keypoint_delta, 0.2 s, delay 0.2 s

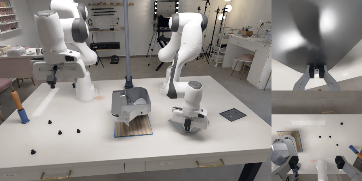R -315 309 640, 0 100 0, -100 0 -7, 80. L 292 659 755, -3 100 -5, 90 0 -44, 10. Camera 695, -1 47 88, 100 2 0

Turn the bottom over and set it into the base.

R500500500 L481478525475499485491498493
